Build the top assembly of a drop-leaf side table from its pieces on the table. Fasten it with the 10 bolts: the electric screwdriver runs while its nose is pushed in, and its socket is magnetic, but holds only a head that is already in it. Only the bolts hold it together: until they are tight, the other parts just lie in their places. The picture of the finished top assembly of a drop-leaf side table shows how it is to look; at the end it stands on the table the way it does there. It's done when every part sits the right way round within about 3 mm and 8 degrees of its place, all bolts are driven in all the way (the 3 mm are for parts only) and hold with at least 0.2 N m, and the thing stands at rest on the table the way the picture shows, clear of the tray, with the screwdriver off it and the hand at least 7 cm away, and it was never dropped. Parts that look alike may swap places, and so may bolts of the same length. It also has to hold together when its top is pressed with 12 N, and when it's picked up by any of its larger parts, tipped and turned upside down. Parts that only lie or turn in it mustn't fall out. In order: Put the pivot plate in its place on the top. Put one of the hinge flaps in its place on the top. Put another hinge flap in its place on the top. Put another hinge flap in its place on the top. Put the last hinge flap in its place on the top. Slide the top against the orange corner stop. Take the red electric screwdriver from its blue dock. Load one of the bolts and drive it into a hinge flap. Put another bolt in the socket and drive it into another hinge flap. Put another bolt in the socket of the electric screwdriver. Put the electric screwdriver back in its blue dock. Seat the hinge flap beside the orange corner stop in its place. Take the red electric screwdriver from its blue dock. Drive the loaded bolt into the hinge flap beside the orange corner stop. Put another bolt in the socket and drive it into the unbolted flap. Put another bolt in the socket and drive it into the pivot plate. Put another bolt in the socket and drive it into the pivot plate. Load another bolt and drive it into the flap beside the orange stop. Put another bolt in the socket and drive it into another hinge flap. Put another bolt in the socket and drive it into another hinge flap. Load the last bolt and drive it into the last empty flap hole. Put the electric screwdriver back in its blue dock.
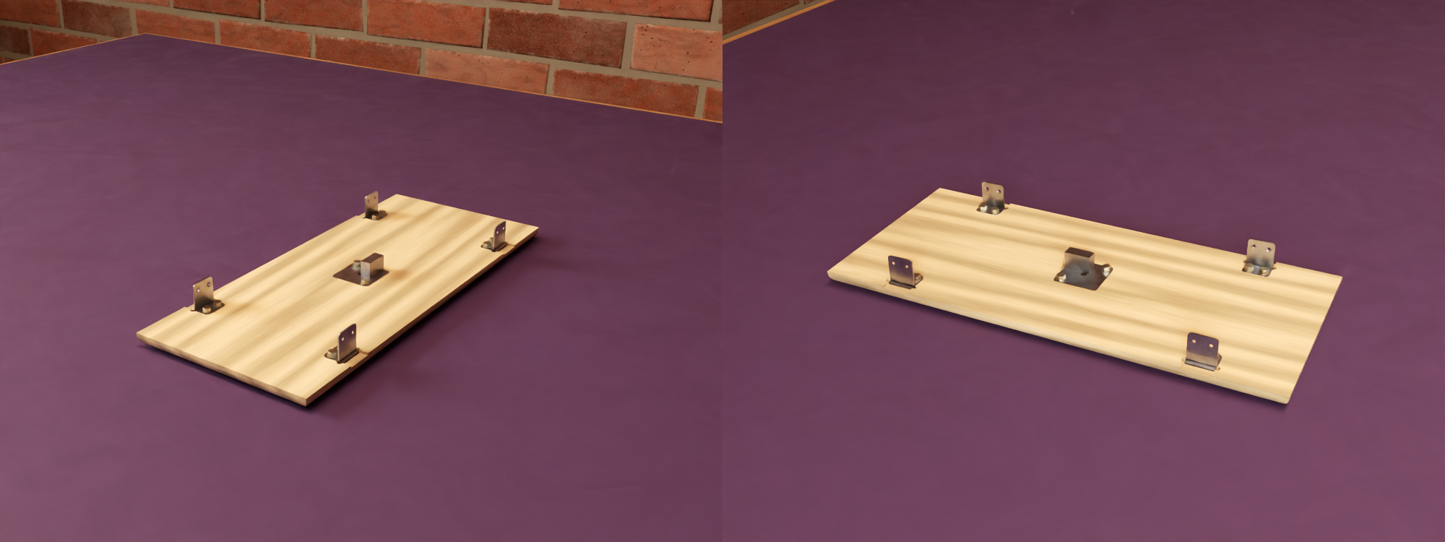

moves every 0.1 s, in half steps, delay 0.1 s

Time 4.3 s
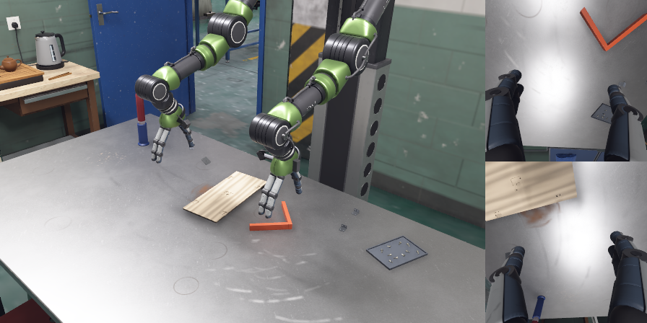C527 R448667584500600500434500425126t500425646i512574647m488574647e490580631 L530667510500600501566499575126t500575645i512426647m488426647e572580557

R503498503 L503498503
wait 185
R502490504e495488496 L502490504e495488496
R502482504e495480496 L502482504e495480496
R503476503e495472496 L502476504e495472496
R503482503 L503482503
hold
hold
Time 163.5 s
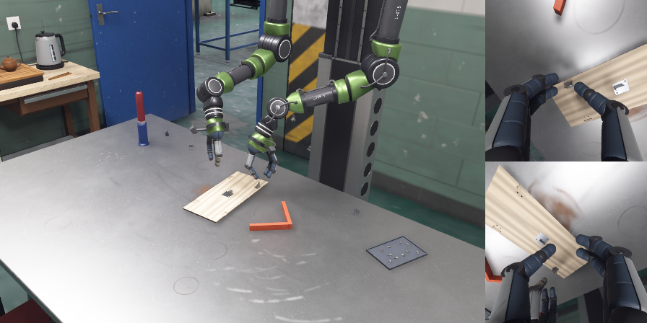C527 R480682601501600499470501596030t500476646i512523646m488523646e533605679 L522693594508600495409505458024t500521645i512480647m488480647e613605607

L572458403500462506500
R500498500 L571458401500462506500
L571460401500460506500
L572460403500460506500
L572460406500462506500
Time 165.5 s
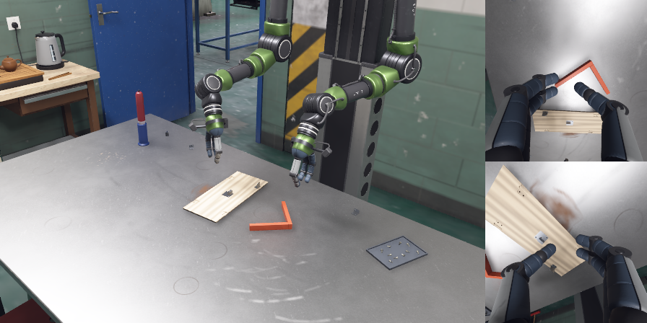C527 R480681602501600500468501595030t500476646i512523646m488523646e532605679 L549677557500600500441500419023t500521645i512480647m488480647e631603616

R502534501e500536500 L502534501e498536499
R502554501e500558500 L500554500e498558499
R502566501e500570500 L500566500e498570499
R502572501e500576500 L500572500e498576499
R500570500e500576500 L502570501e500576500
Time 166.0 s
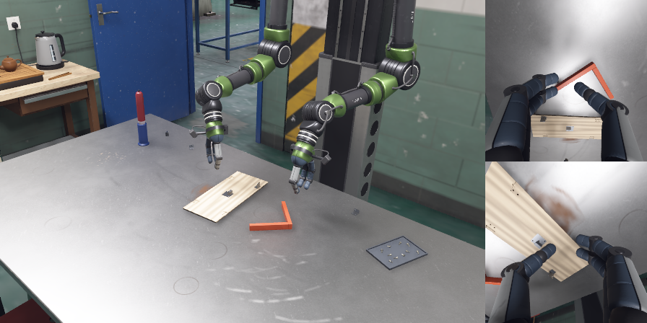C527 R480688602501600500468501595030t500476646i512523646m488523646e532611679 L549685557500600500441500419023t500521645i512480647m488480647e630610616

R502560501e502570501 L502560501e500570500
R502542501e502556501 L502542501e502556501
hold
hold
hold
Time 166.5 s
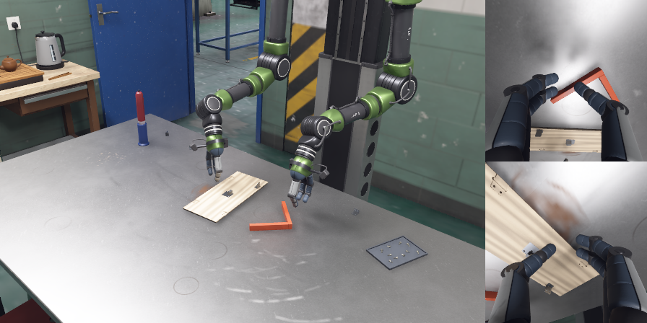C527 R480699602501600500468501595030t500476646i512523646m488523646e532623679 L549696557500600500441500419023t500521645i512480647m488480647e630621616

hold
hold
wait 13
R498498514500502500500t500495500i500506500m500506500
R492498538500508500500
R485496566500514500500t500492500i500508500m500508500
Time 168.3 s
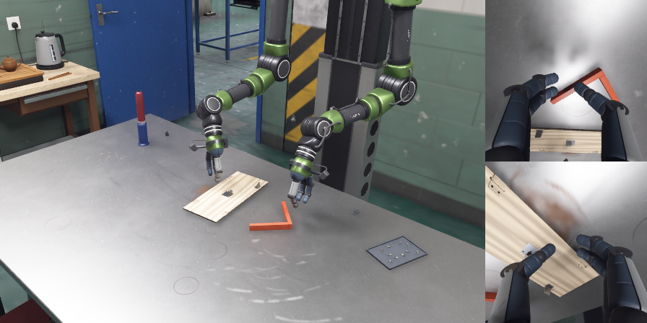C527 R480699603501600500469501595035t500473646i512525647m488525647e533623679 L549696557500600500441500419023t500521645i512480647m488480647e630622616

R481496594500518500500t500492500i500508500m500508500
R478496612502522501500t500493500m500507500
R475498625502526501500t500491500i500509500m500509500
R471498630502528501500t500494500
R469498632502528501500t500490500i500511500m500511500
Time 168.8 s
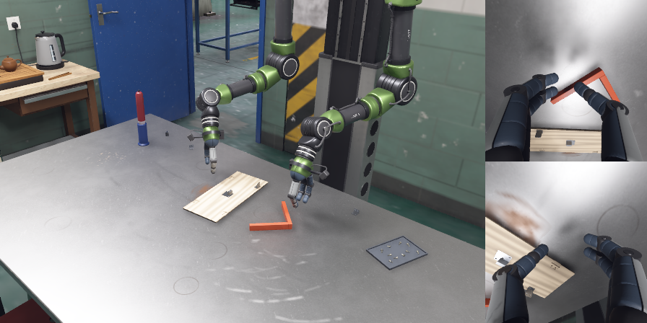C527 R475699622501600499482501598057t500462646i512536647m488536647e541623685 L549696557500600500441500419023t500521645i512480647m488480647e630622616

R468498633502528501500t500494500i500506500m500506500
R470498634502528501500t500489500i500511500m500512500
R470498634502528501500t500494500i500506500m500506500
R472496634503528500500t500488500i500512500m500512500
R471494633503528500500t500494500i500506500m500506500
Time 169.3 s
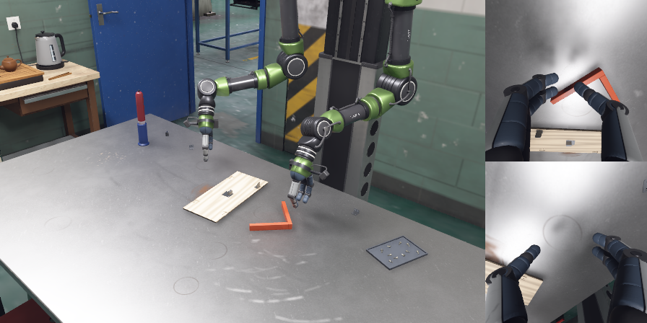C527 R468699648500600499502501600081t500450646i512549647m488549647e550622684 L549696557500600500441500419023t500521645i512480647m488480647e630622616

R469496632503528500500t500488500i500512500m500512500
R468496630503528500500t500494500i500506500m500506500
R468498630503528500500t500487500i500513500m500513500
R471498630503528500500t500494500i500507500m500507500
R472500629503526500500t500488499i500513499m500513499
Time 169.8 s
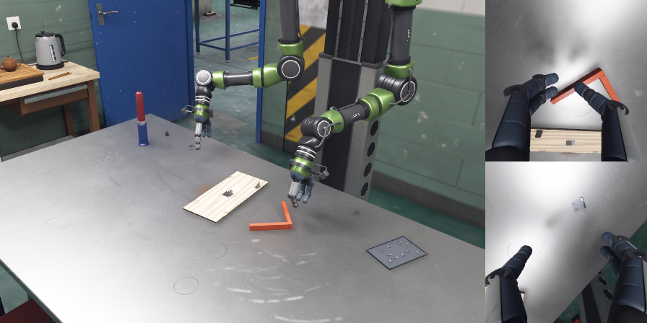C527 R462698674500600499521501598112t500435646i512564647m488564647e549622678 L549696557500600500441500419023t500521645i512480647m488480647e630622616

R477504617503524500500
R480512601502520501500i500506500m500506500
R487520573502514501500
R494524547502510501500
R498522524
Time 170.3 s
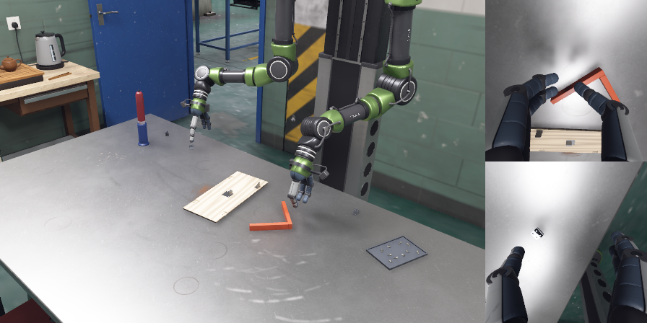C527 R458700694500600499535501594126t500425645i512574647m488575647e541623678 L549696557500600500441500419023t500521645i512480647m488480647e630622616

hold
hold
R502500501501500498500
hold
hold
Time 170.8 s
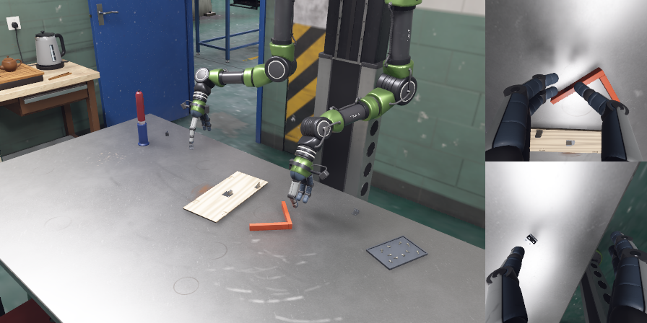C527 R457702696500600500536500593126t500425645i512574647m488574647e539623678 L549696557500600500441500419023t500521645i512480647m488480647e630622616

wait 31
R502500501
R502508501
R503516503
R503522505
R501520511
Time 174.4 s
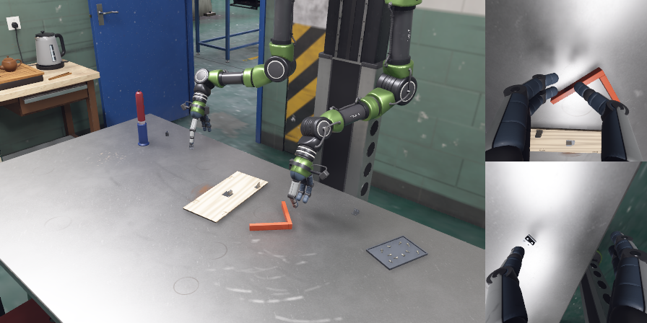C527 R457704696501600500536500593126t500425645i512574647m488574647e538623679 L549696557500600500441500419023t500521645i512480647m488480647e630622616

R499514517
R496508523
R495504525
R496504526
R498506524
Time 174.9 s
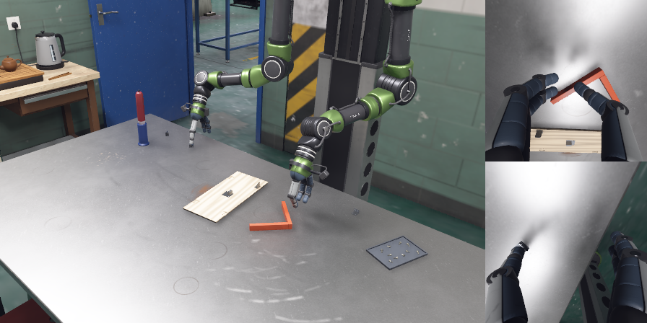C527 R457707700500600500536500593126t500425645i512574647m488574647e536623680 L549696557500600500441500419023t500521645i512480647m488480647e630622616

R496510523
R496508523t500500501
R497502521
R499492517t500501501
R500478513
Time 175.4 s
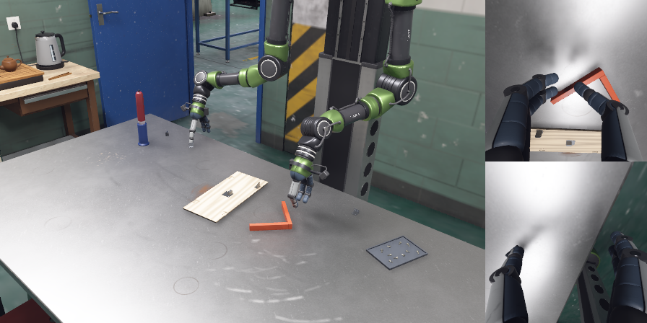C527 R456708704500600500536500593126t500424645i512574647m488574647e533623681 L549696557500600500441500419023t500521645i512480647m488480647e630622616

R499466510
R502460507
R502466504
hold
hold
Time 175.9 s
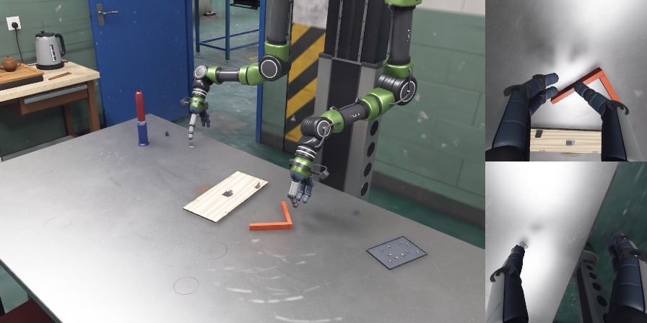C527 R456702706500600500536500593126t500425646i512574647m488574647e533623681 L549696557500600500441500419023t500521645i512480647m488480647e630622616

hold
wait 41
R500498497499502502500t500504500i500496500m500496500
R497496479496510499500t500512500i500488500m500488500
R492496454494520498500
R484494426490532497500t500510499i500490499m500490499
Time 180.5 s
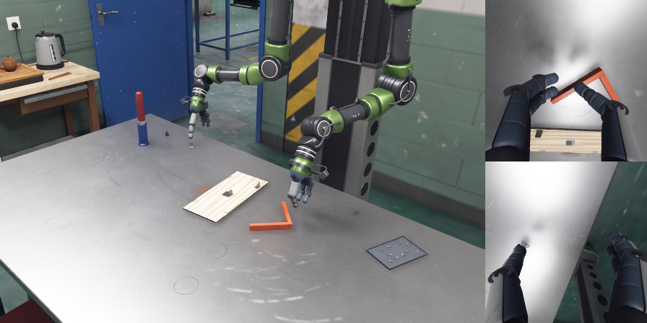C527 R455701705500600499538500593122t500430646i512569647m488569647e534623681 L549696557500600500441500419023t500521645i512480647m488480647e630622616

R480494409487538494500t500510499i500490499m500490499
R478496408485538495500t500511500i500489500m500489500
R482502419487534497500t500512500i500488500m500488500
R488510443491526498500t500512500i500488500m500488500
R493512465493518499500t500512500i500488500m500488500
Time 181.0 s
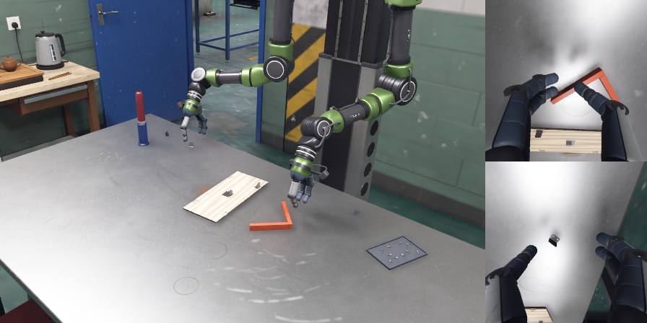C527 R451701689503600492558505581087t500447646i512552647m488552647e538623679 L549696557500600500441500419023t500521645i512480647m488480647e630622616

R497510482t500512500i500488500m500488500
Rt500512500i500488500m500488500
Rt500512500i500488500m500488500
Rt500512500i500488500m500488500
Rt500512500i500488500m500488500
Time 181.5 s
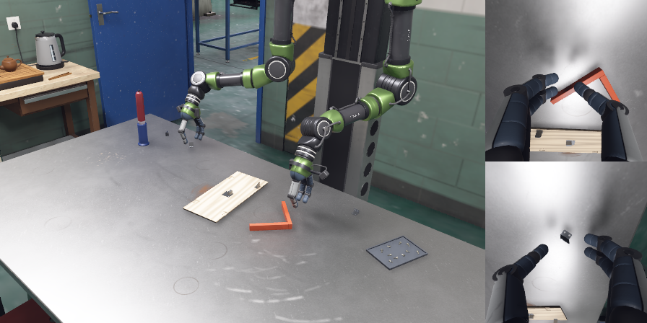C527 R450702685503599488564507576051t500465646i512534647m488534647e538623679 L549696557500600500441500419023t500521645i512480647m488480647e630622616

Rt500512500i500488500m500488500
Rt500511500i500488500m500488500
Rt500506498i500496499m500496499
Rt500513495i500490497m500490497
Rt500520491i500485494m500485494
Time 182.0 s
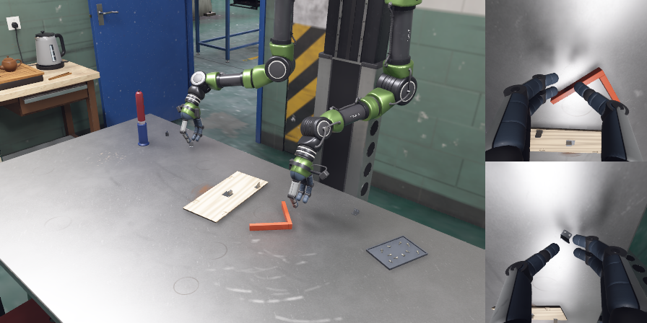C527 R450702684503599488564507576019t500482645i512518647m488518647e538623679 L549696557500600500441500419023t500521645i512480647m488480647e630622616

Rm500485495
Rt500511496i500490497
Rt500486507i500508504m500508504
hold
hold
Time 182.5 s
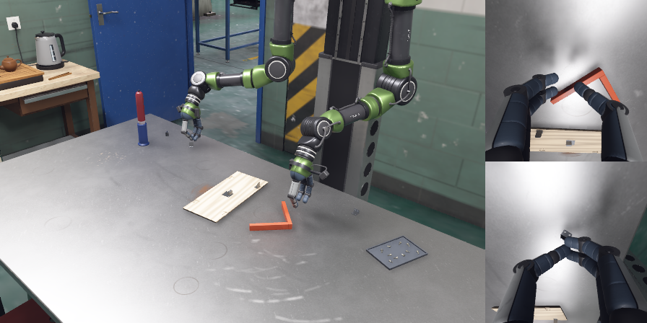C527 R450702685503599488564507576000t500497640i512507643m488507643e538623679 L549696557500600500441500419023t500521645i512480647m488480647e630622616

hold
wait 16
R502500501
R501502498500504500500
R500506497500510500500
R501510496500516500500
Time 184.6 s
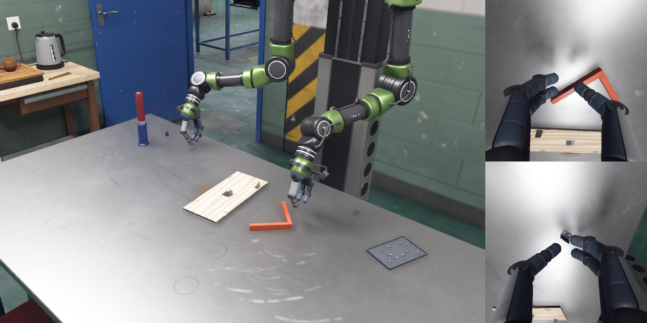C527 R450703685503599488564507576013t500484645i512514646m488514646e538623679 L549696557500600500441500419023t500521645i512480647m488480647e630622616

R501512496500518500500
R503514497500514500500
R503516497
R503516500
R502516501
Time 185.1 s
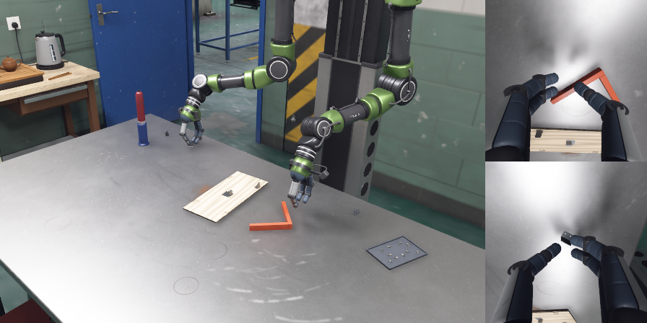C527 R450705684502599488571507570013t500484645i512514646m488514646e539623679 L549696557500600500441500419023t500521645i512480647m488480647e630622616

hold
R502506501
hold
hold
hold
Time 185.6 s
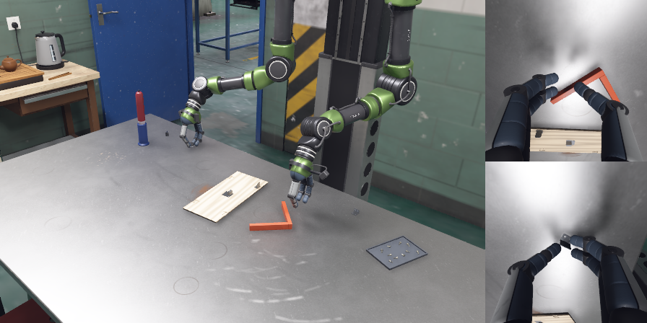C527 R450707684502599488572507569013t500484645i512514646m488514646e539623679 L549696557500600500441500419023t500521645i512480647m488480647e630622616

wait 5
Rt500503500i500498500m500498500
Rt500505500i500496500m500496500
Rt500505500
Rt500505500i500496500m500496500
Rt500505500i500496500m500496500
Rt500505500i500496500m500496500
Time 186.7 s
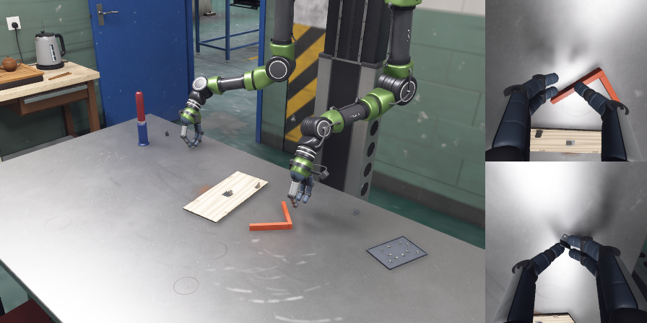C527 R450707684502599488572507569003t500490646i512510646m488510646e539623679 L549696557500600500441500419023t500521645i512480647m488480647e630622616

Rt500504500i500496500m500496500
Ri500496500m500496500
Rt500503498i500498499m500498499
Rt500507497i500496498m500496498
Rt500509496i500494497m500495497
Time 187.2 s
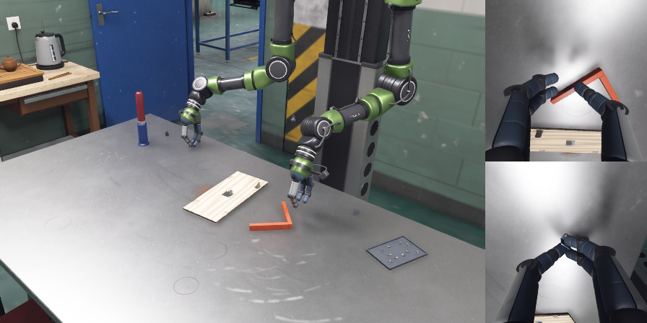C527 R450707684502599488572507569000t500495645i512506646m488505646e539623679 L549696557500600500441500419023t500521645i512480647m488480647e630622616

Rt500507497m500495498
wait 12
Rt500505498
hold
hold
hold
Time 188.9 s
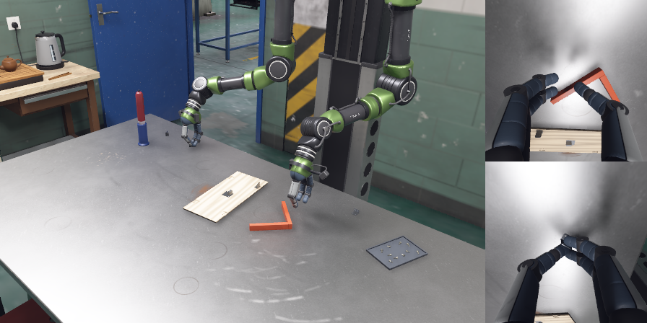C527 R450707684502599488572507569000t500497644i512505646m488505646e539623679 L549696557500600500441500419023t500521645i512480647m488480647e630622616

hold
Ri500494497
hold
hold
Ri500494498
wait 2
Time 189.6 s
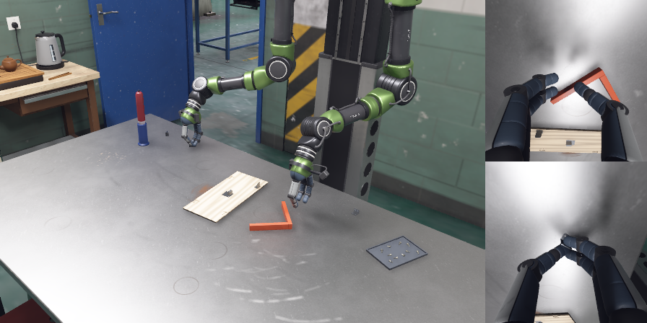C527 R450707684502599488572507569000t500497644i512505645m488504646e539623679 L549696557500600500441500419023t500521645i512480647m488480647e630622616

hold
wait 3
R502492501
R502484501
R502480501
R501478498
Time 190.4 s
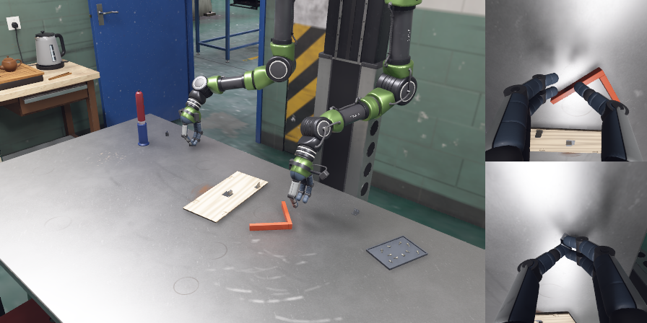C527 R450706684502599488572507569000t500497645i512505646m488504646e539623679 L549696557500600500441500419023t500521645i512480647m488480647e630622616

R501484498
Ri500494497
R502496501
hold
hold
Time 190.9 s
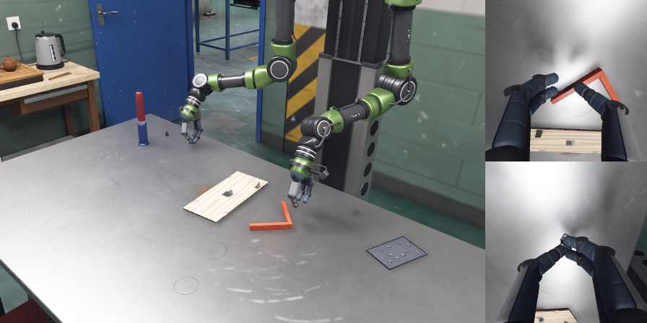C527 R450704684502599488572507569000t500496645i512505646m488504646e540623679 L549696557500600500441500419023t500521645i512480647m488480647e630622616

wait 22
R501496498
R505488488
R509476471503496500500
R517468446503490500500
R525464421503484500500
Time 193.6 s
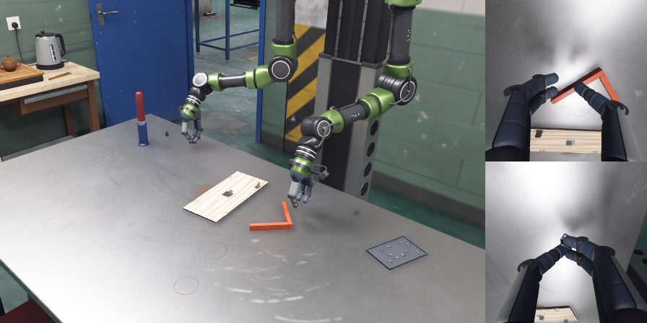C527 R451702681502599489571506570000t500496645i512505646m488504646e541623678 L549696557500600500441500419023t500521645i512480647m488480647e630622616

R532466401503480500500
R534470389503478500500
R537476382504478501500
R539480381504476501500
R541482378503476500500
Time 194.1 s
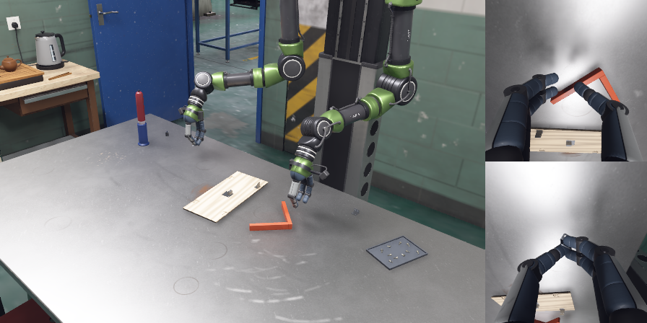C527 R457696661504600493561504579000t500496645i512505646m488504646e549622680 L549696557500600500441500419023t500521645i512480647m488480647e630622616

R541484378503476500500
R540488376503476500500
R541490375503476500500
R541490375503476500500
R544492374501476498500i500494497
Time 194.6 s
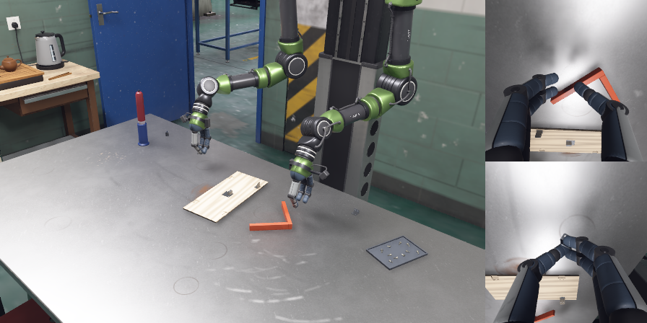C527 R465694636505600497546500589000t500497645i512505646m488504646e549622686 L549696557500600500441500419023t500521645i512480647m488480647e630622616

R544492374501476498500
R541494375503476500500
R539494373503476500500
R538496372503476500500
R540498373503476500500
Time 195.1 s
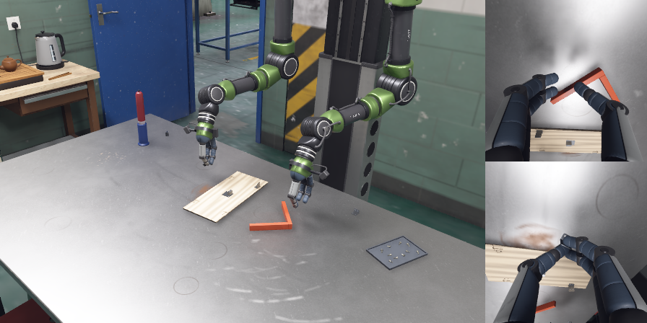C527 R473693611505600501531498595000t500497645i512504645m488504646e540623686 L549696557500600500441500419023t500521645i512480647m488480647e630622616

R540500376503474500500
R540502379503474500500
R541504380503476500500
R541506380503476500500
R541508378503476500500
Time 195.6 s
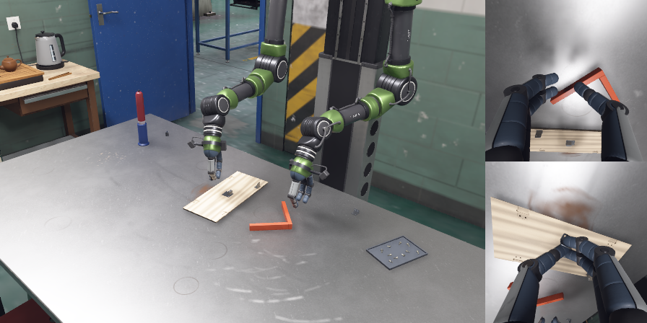C527 R481693587504600505514495599000t500497645i512504645m488504646e529623674 L549696557500600500441500419023t500521645i512480647m488480647e630622616

R541512378504476498500
R541516380504476498500
R537520392501478498500
R532524409501482498500
R523528436500488500500
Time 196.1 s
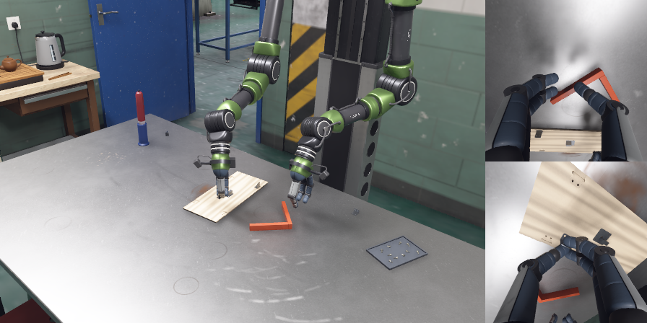C527 R488697563504600509498491600000t500497645i512504645m488504646e521619654 L549696557500600500441500419023t500521645i512480647m488480647e630622616

R514530459500492500500
R507530480
R502526491
R501518498
hold
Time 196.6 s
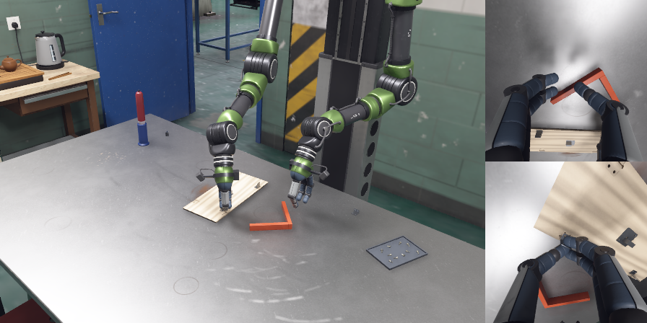C527 R490703556504599509494491599000t500497645i512504645m488504646e518614643 L549696557500600500441500419023t500521645i512480647m488480647e630622616

hold
hold
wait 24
R502500501499502502500
R502502504499504504500
R503504505499504504500
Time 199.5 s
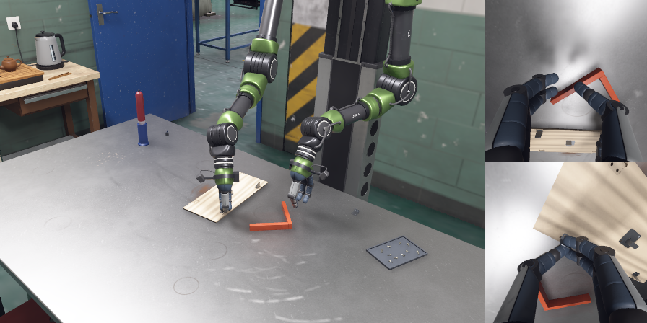C527 R491704556503600509494491599000t500497645i512504645m488504646e518614643 L549696557500600500441500419023t500521645i512480647m488480647e630622616

R503504505
R503502503499502502500
hold
hold
hold
hold
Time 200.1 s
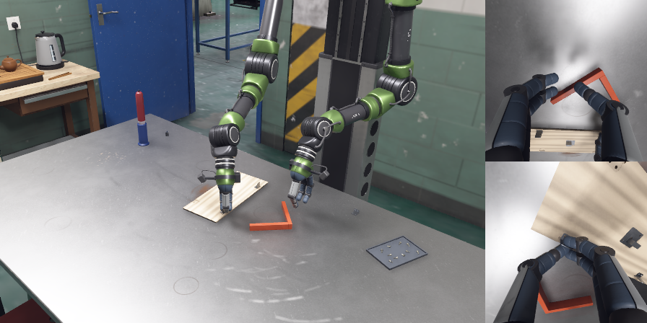C527 R491705556502600508496492600000t500497645i512504645m488504646e519615644 L549696557500600500441500419023t500521645i512480647m488480647e630622616

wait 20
R500500503
hold
hold
R499500502
hold
hold
R500500500
R500500500
R500500500499500502500
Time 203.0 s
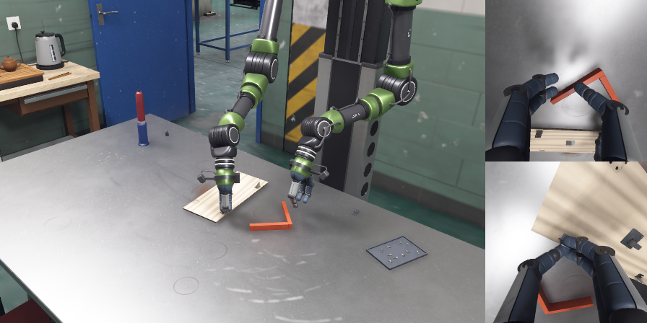C527 R491705556502600508496492600000t500497645i512504645m488504646e519614644 L549696557500600500441500419023t500521645i512480647m488480647e630622616

R499500502498500506500
R502502504495498509500
R503502505494496513500
R505500504495496512500
R503500503498498509500
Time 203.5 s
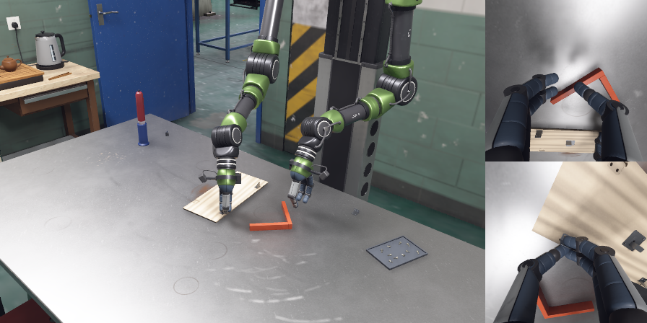C527 R490706556497600506495494600000t500497645i512504645m488504646e520615645 L549696557500600500441500419023t500521645i512480647m488480647e630622616

R502500501
R502500501500500503500
hold
hold
hold
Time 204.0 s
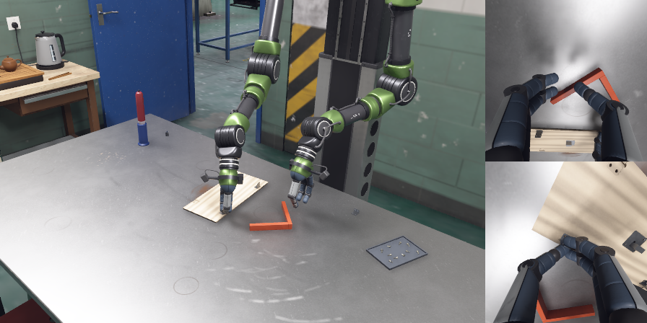C527 R491706556494600506495494600000t500497645i512504645m488504646e521616646 L549696557500600500441500419023t500521645i512480647m488480647e630622616

hold
hold
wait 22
Rt500503499i500497499m500497499
Rt500501500i500499500m500499500
Rt500499500i500501500m500501500
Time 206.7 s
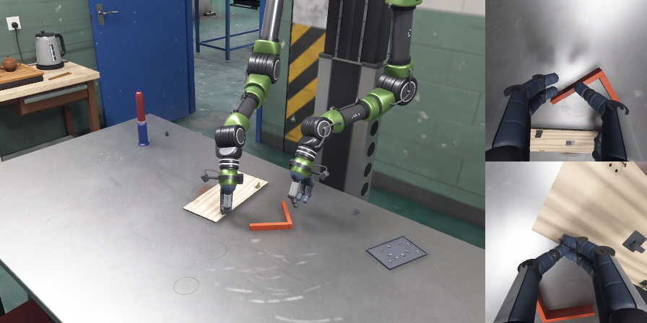C527 R491706556494600506495494600000t500496645i512504646m488505646e521616646 L549696557500600500441500419023t500521645i512480647m488480647e630622616

Rt500497500i500503500m500503500
Rt500496500i500504500m500503500
Rt500497500i500503500
Rt500497500i500502500m500501500
Ri500499500
